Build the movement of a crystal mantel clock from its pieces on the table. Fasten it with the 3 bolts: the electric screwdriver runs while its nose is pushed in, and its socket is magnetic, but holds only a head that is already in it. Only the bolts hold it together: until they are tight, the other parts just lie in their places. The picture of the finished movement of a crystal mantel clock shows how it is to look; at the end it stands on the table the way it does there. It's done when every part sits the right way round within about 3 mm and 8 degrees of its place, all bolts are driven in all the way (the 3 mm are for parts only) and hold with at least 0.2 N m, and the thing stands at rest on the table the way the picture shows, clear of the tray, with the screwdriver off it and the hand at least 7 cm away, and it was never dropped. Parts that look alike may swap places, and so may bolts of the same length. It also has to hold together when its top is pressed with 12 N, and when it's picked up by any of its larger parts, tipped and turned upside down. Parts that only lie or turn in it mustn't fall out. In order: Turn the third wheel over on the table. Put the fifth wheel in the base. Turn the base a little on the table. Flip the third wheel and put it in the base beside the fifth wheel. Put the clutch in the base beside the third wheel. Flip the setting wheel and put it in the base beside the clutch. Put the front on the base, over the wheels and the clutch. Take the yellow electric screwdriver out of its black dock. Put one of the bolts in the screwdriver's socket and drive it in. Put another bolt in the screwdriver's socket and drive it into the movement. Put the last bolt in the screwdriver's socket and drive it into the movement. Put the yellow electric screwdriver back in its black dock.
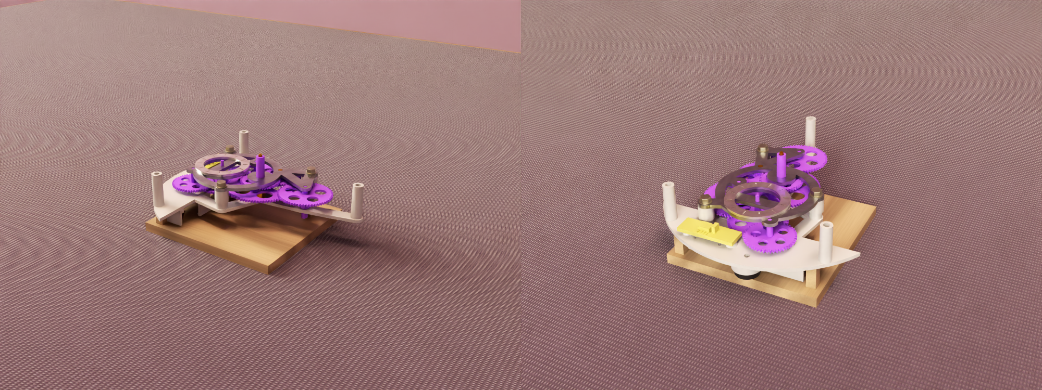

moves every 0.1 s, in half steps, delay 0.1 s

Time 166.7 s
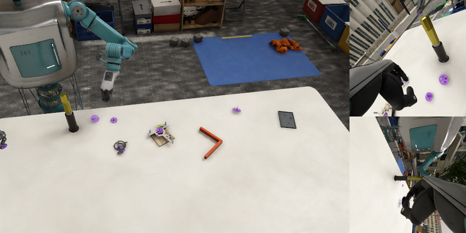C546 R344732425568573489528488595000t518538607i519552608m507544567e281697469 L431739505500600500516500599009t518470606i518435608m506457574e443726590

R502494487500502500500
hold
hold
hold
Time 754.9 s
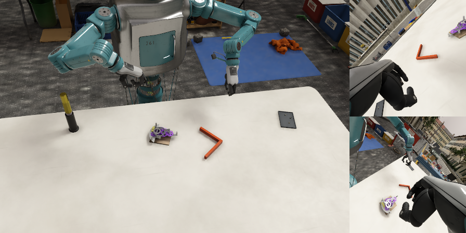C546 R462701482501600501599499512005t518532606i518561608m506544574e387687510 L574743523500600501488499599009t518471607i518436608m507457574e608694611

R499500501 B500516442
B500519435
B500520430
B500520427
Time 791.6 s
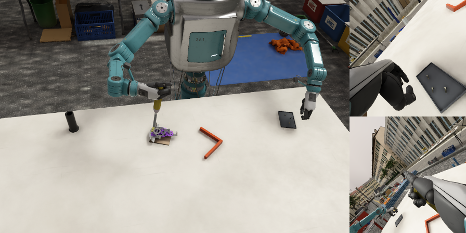C546 R504692477585505552552501415000t568594580i522544574m505539566e444704542 L670763510496600500512501599004t518467606i518439608m506456574e678695605

L469506549502472523500
L472524540504474524500
L478536529502476523500
L485542522504478518500
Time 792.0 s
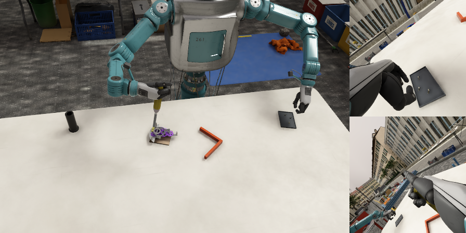C546 R504692477585505552552501415000t568594580i522544574m505539566e444704542 L664765520480598499492500600004t518467606i518439608m506456574e680694613

L490540515502484514500
L493536510503490511500
L497530506503494506500
L500522503
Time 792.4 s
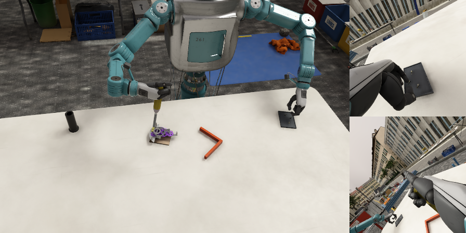C546 R504692477585506552552501415000t568594580i522544574m505539566e444704542 L661773523470596498481496598004t518467606i518439608m506456574e679697613

L500510500500498500500
hold
L500500500
hold
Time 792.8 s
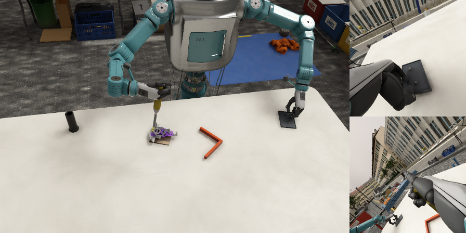C546 R504692477585505552552501415000t568594580i522544574m505539566e444704542 L661775523470596498480496598004t518467606i518439608m506456574e679697613

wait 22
Rm500501494
hold
hold
hold
hold
hold
L497500500500502500500i500499500
L487502498500506500500
L483506497500508500500
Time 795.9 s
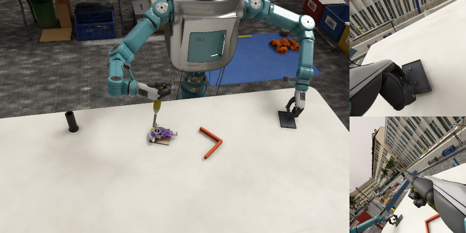C546 R504692477585506552552501415000t568594580i522544574m504538565e444704542 L661775523470596498481496598005t518467606i518439608m506456574e679698612

L484508498500508500500
L489510497499508501500
L493508498
L497506500500502500500
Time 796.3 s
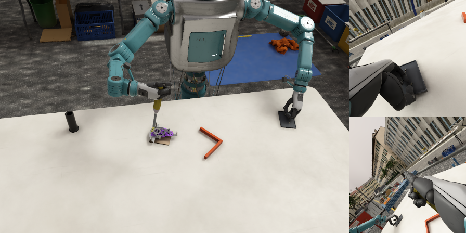C546 R504692477585506552552501415000t568594580i522544574m504538565e444704542 L657777522470595499487497599005t518467606i518438608m506456574e678699611

L500506500
L501506501
L501504501
L500506500
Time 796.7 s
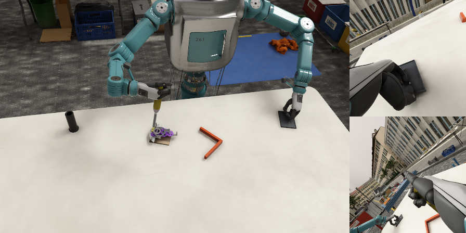C546 R504692477585505552552501415000t568594580i522544574m504538565e444704542 L657777522470595500488497599005t518467606i518438608m506456574e678699611

Rm501501494
hold
Lt500499500i500501500
Lt499496500i500505500
hold
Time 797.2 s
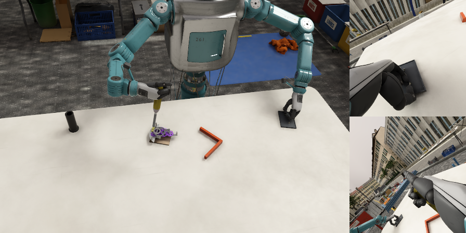C546 R504692477585505552552501415000t568594580i522544574m505538565e444704542 L657778522470595500488497599003t518466606i518440607m506456574e678700611

L500504503i500504500
Lt500498501i500504501
Li500504501
L501502501t500498500i500504500
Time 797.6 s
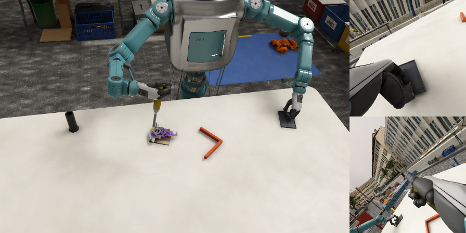C546 R504692477585505552552501415000t568594580i522544574m505538565e444704542 L658778522470595499488497599000t518462607i519445608m506456574e678700611

Lt500498500i501504500
Lt500496500
L499500501t500496500i500502500
L499498501t500500499
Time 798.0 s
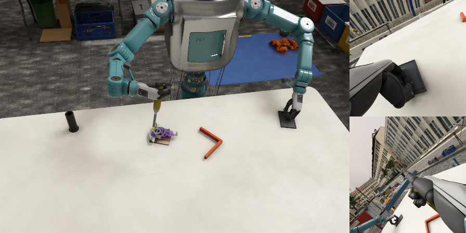C546 R504692477585505552552501415000t568594580i522544574m505538565e444704542 L658777522470595500488497599000t518460607i519447609m506456574e678699611

L500494500t500499498i500503498m500500498
L500492500m500500497
L500488500t501497499i501504498m500500497
L500486500m500500497
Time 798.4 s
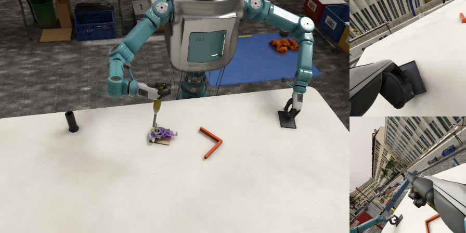C546 R504692477585505552552501415000t568594580i522544574m505538565e444704542 L657776522470595500488496599000t518461606i519448608m506456571e678699611

L501488499m500500497
Lm500500497
Lm500500497
hold
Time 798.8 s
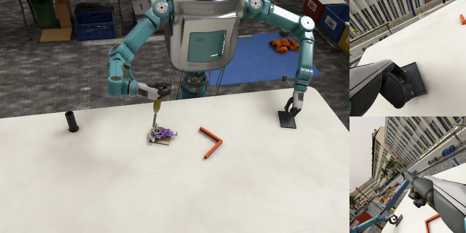C546 R504692477585505552552501415000t568594580i522544574m505538565e444704542 L658774522470595500488496599000t518461607i519448608m506456567e679698611

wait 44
Lt500498499
hold
hold
Li500503497
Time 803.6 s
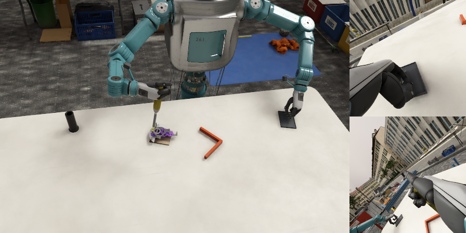C546 R504692477585505552552501415000t568594580i522544574m505538565e444704542 L658774522470595500488496599000t518461607i519448608m506456567e679698611

hold
hold
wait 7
Lt500497499i501504497
R514500506499500499500 L500490500t501492496i502509494
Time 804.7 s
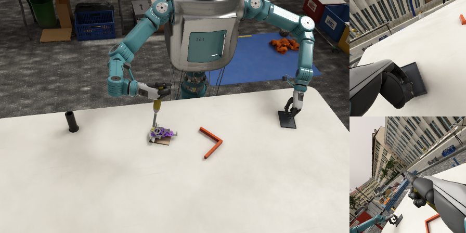C546 R504692477585505552552501415000t568594580i522544574m505538565e444704542 L658774522470595500488496599000t518461606i519448608m506456567e679698611

R531502512500500494500 L500476500t502485491i503515489
R545504521500500492500m500501494 L484460498503500506500t503481487i504519485m500500498
R555508525502500487500 L462450492504500513500
R557510528502500484500 L440456483505502520500t503481487m500499497
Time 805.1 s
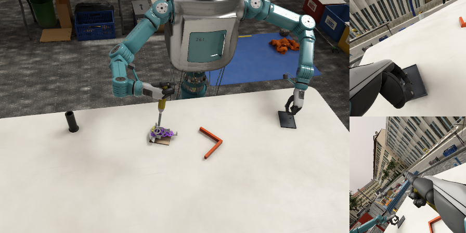C546 R511693480585501552552499415000t568594580i522544574m505538565e445709545 L655768521467595501488495599000t518461606i519449608m506456566e679696612

R554510528503500483500i500500494 L420472474505502526500
R552508528503500480500e521550519 L410484469506502530500e487518457
R550508530502500479500 L406492471508502531500
R549510528502500479500m500501494 L407496472509502533500
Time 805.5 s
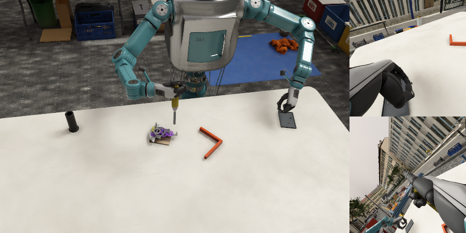C546 R523694486584487552552494415000t568594580i522544574m505538565e449719549 L638762516450587505491489599000t518461606i519449608m506455563e677699604

R547510529503498477500 L406498474510502534500
R546512528503498477500e547558524 L409502474509502536500
R545516527503500477500m501501494 L410504472508502534500m500500499
R547518527503500477500i501500494 L410506475508502534500
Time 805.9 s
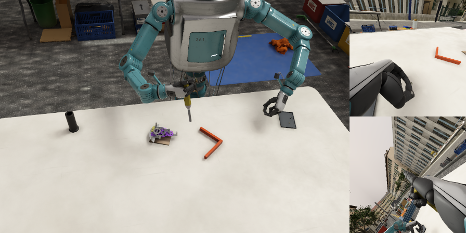C546 R532696492581472552551488415000t568594580i522543573m505538564e457731554 L617762510430571512496480598000t518461606i519449608m506455563e670708595

R549520528502500479500 L410506475509500533500
R553522530503500480500m500501494 L414508477508500531500
R554522531503500480500 L419508478508502528500e456536465
R556522530500500483500 L424510481506502524500
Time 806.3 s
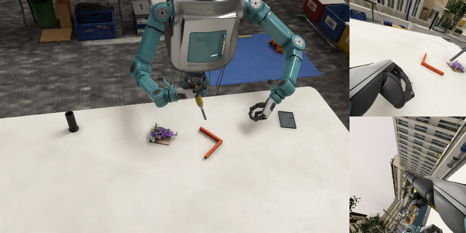C546 R543701498575458551548482414000t568594580i522543573m505537564e468740560 L598762505416551516503474597000t518461606i519449608m506455562e661717587

R554522528500500486500i500500494m500502494 L428510480505500523500
R548520521502498490500 L433514481505500520500
R536520515502498493500 L437514483504500518500
R524518508500500497500i501500493 L444514487502500514500
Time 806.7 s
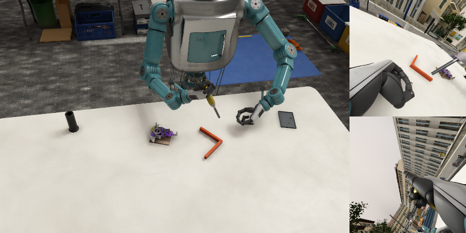C546 R553705503571450551547479414000t568594580i522543573m505537564e478745564 L582764501409536519509471595000t518461606i519449608m506455562e650724581

R515518505 L454512489503500511500
R510516502 L466510491
R506514500m501502494 L476510495501500504500
L483508497
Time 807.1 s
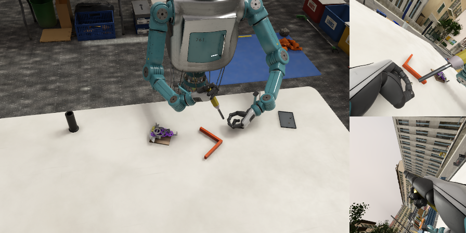C546 R556709504570450550546479414000t568594580i522542573m505537563e481745564 L573766499407529520511470595000t518461606i519449608m506455562e643727578

L489506497
L493502498
hold
L500498500501500501500
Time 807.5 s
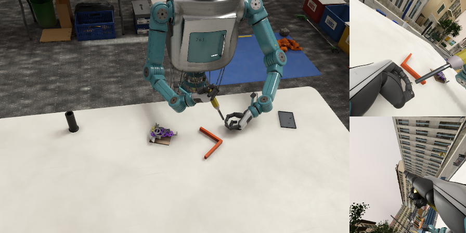C546 R556709504570450550546479414000t568594580i522542573m505537563e481745564 L571767498406528520511470595000t518461606i519449608m506455562e642728578

hold
R500500500 L500498500500500500500
hold
hold
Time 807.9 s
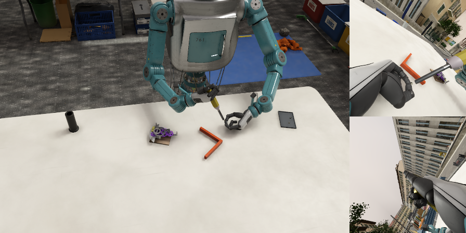C546 R556709504570450550546479414000t568594580i522542573m505537563e481745564 L571767498406528520511470595000t518461606i519449608m506455562e642728578

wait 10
Li504518484
hold
hold
Lt503481488
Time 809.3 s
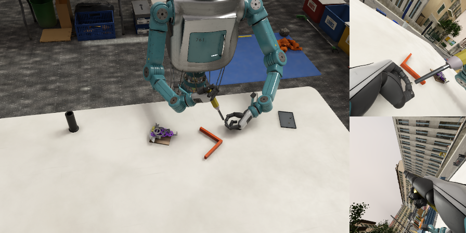C546 R556709504570450550546479414000t568594580i522542573m505537563e481745564 L571767498406528520511470595000t518460606i519449608m506455562e642728578

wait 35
L496502498
L492500497500498503500
L492498497
L494496500
hold
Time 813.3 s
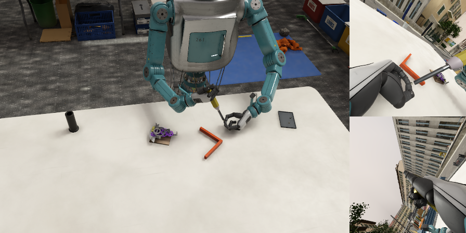C546 R556709504570450550546479414000t568594580i522542573m505537563e481745564 L570767498406527519511470595000t518460606i519449608m506455562e641728577

L499496501
L499496501
L499496501
hold
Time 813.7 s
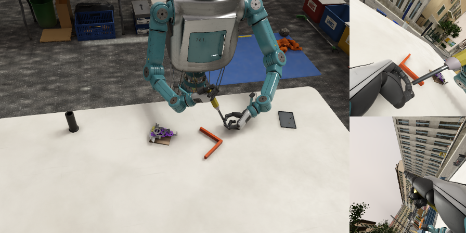C546 R556709504570450550546479414000t568594580i522542573m505537563e481745564 L569766498406527520511470595000t518460606i519449608m506455562e641728577

L500498503
L501496504i505519483
L500498503499502501500
Rm500502494 L499498501489506505500
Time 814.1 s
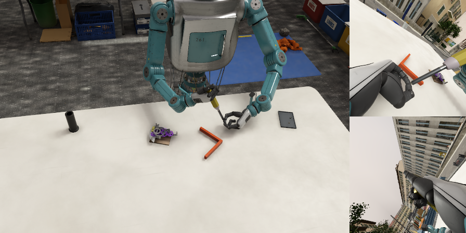C546 R556709504570450550546479414000t568594580i522542573m505537563e481745564 L569765498406527520511470595000t518460606i519449608m506455562e642728578

L497498497479510507500
L496496496476512506500
L496492496479510507500
L493488496487506504500
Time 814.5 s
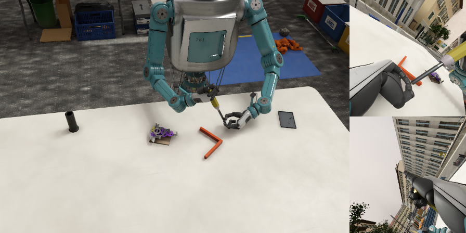C546 R556709504570450551546478414000t568594580i522542573m505537563e481745564 L569765498406526522519484597000t518460606i519449608m506455562e636731578

L492486497
L492484497
L493484498e504490496
L494488500
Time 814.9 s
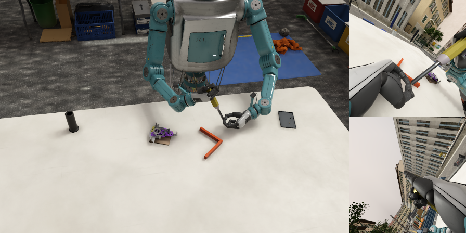C546 R556709504571451551546478414000t568594580i522542573m505537563e480745564 L568764497406526523521488597000t517460606i519448608m506455562e636731577

L494488500
L494492500
L496494498
L500500500
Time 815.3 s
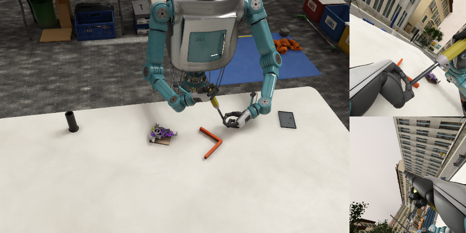C546 R556708504571451551546478414000t568594580i522542573m505537563e480745564 L568763498406526523521488597000t517460607i519448608m506455562e636730577

L503504500
L501506499
L501506499
hold
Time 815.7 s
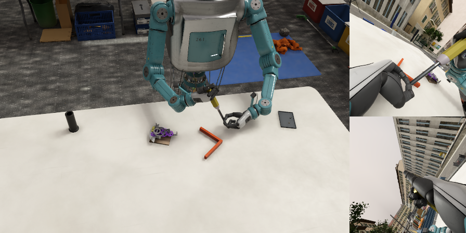C546 R556709504571451551547478414000t568594580i522542573m505537563e481745564 L569765498406525523521488597000t517460607i519449608m506455562e635731577

Rm500502494
hold
hold
hold
L500500500
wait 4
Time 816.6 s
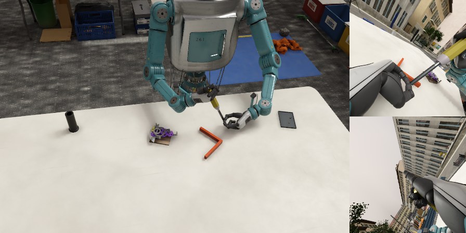C546 R556709504570450551546478414000t568594580i522542572m505537563e481745564 L569765497406526523521488597000t517460607i519449608m506455562e635731577

L500502500t503486491i504515488
Lt501495497i501506496
Lt500501500i500499500
hold
Rm501502494 Lt500502500i500498500
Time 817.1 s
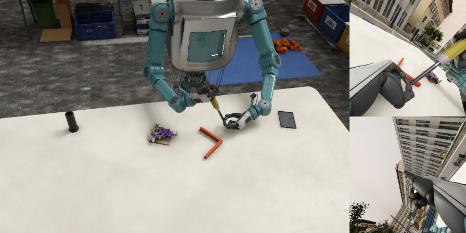C546 R556709504570450551546478414000t568594580i522542572m505536563e481745565 L569765497406526523521488597000t518461607i519448608m506455562e635731577

Lt500503500i500497500
Lt500506500i499493500m500500502
Rm500502494 Lt500504500i499493500m500501506
Lt500502500m500502507
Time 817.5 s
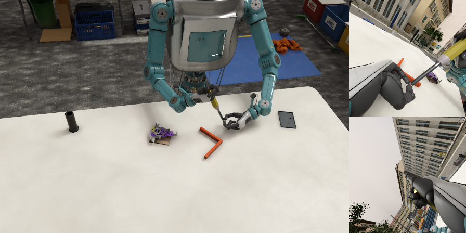C546 R556709504570450550546479414000t568594580i522542572m505536563e481745565 L569765497406526523521488597002t517466607i518442608m506456565e635731577

Lm500501507
R499496501 L503498500m500500505
R492490500 L521498493499500499500m500500504
R482484498499500501500 L533496485494498494500
